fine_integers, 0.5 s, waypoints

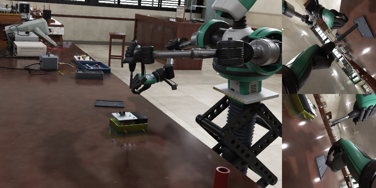R 488 -206 79, 60 -27 -75, 76 49 43, 0, tips 18 40 106, 19 53 108, 7 44 70, -10 41 62, -21 40 56. L 593 -126 274, 64 -76 -9, 76 63 13, 0, tips 35 -64 103, 20 -40 66, 5 -38 66, -10 -34 61, -22 -33 58. Base. Camera 1105 1400 540, -37 -89 -26, -93 36 8
48794,-20649,7868,13078,20430,1341,0,1771,3995,10597,1915,5291,10773,668,4367,6970,-982,4102,6231,-2093,4022,5583,59322,-12613,27420,8145,14849,-5529,0,3486,-6440,10270,2020,-3955,6569,542,-3809,6604,-959,-3437,6145,-2216,-3269,5850,0,0,0

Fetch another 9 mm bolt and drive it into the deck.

47989,-14744,9533,5987,19994,1431,10,1789,4173,10524,1934,5173,10701,665,4376,6905,-986,4104,6248,-2067,4023,5581,59319,-12555,27452,8164,14911,-5515,0,3443,-6540,10206,2118,-4555,5863,642,-4509,5904,-970,-4142,5450,-2205,-3967,4939,-6,-2,0
